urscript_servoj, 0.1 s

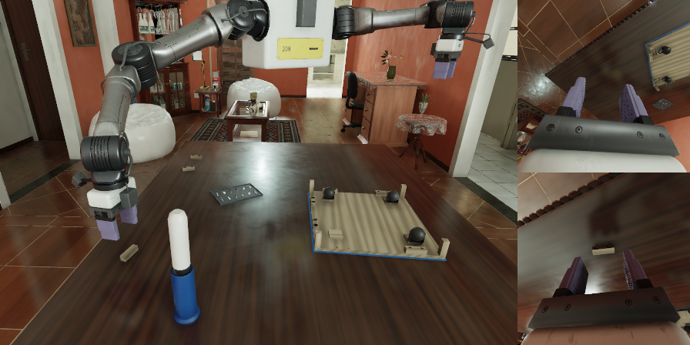R joints 20 70 -42 57 -95 64 113, 372 -713 77, 0 1 -100, -72 69 1, 58. L joints 102 61 -103 117 94 -86 -110, 453 298 368, 0 -1 -100, 26 -97 0, 55. Torso joints 429. Base. Camera 1055 -760 466, -79 48 -39, 52 86 1
servoj([0.3567, 1.2290, -0.7314, 1.0012, -1.6615, 1.1101, 1.9723]) # right
rq_move(98) # right
servoj([1.7800, 1.0717, -1.7916, 2.0507, 1.6455, -1.4952, -1.9157]) # left
rq_move(105) # left
set_torso([0.429])
set_base([0.000, 0.000, 0.0000])

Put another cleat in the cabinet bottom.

servoj([0.3746, 1.1594, -0.7425, 0.8957, -1.6867, 1.0791, 1.9719]) # right
set_base([0.000, 0.000, 0.0002])
